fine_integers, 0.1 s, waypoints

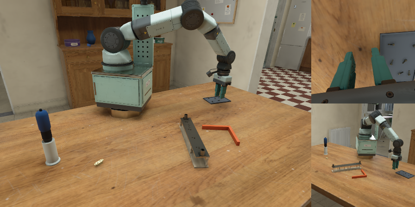R -204 508 73, 0 -1 -100, -78 -62 0, 30. Camera 911 387 472, -89 -21 -40, -24 97 2
-20397,50831,7328,28252,-13620,56,3036

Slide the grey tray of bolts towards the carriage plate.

-24894,51019,5108,27540,-15049,-27,3036
